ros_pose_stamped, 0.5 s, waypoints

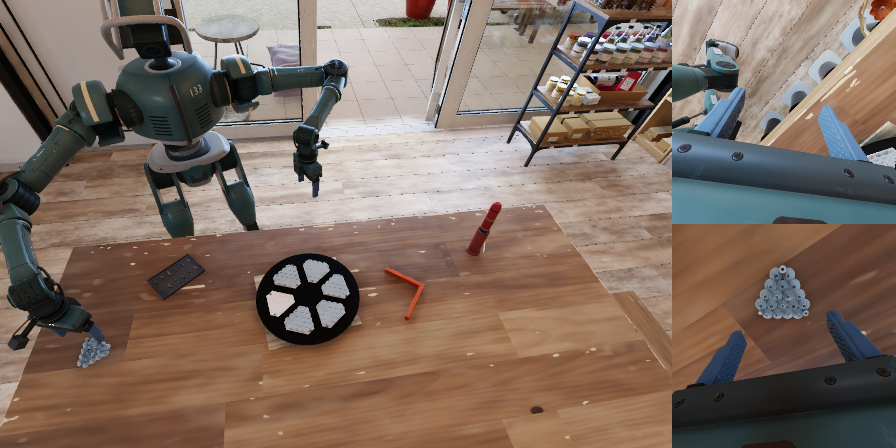R 553 -424 84, 0 0 -100, -60 -80 -1, 92. L 340 319 119, 0 0 -100, 99 12 0, 84. Base. Camera 1190 -64 983, -57 34 -75, 47 88 4
right_pose: {position: {x: 0.5527, y: -0.4237, z: 0.0836}, orientation: {x: -0.950, y: 0.314, z: -0.001, w: 0.003}}
right_gripper: {position: 0.0918}
left_pose: {position: {x: 0.3398, y: 0.3192, z: 0.1192}, orientation: {x: 0.664, y: 0.748, z: -0.001, w: 0.000}}
left_gripper: {position: 0.0836}
base: {forward: 0.0000, left: 0.0000, turn_left: 0.000}

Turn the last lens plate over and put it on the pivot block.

right_pose: {position: {x: 0.5536, y: -0.4367, z: 0.0649}, orientation: {x: -0.828, y: 0.561, z: -0.001, w: 0.002}}
base: {forward: 0.0000, left: -0.0001, turn_left: 0.000}
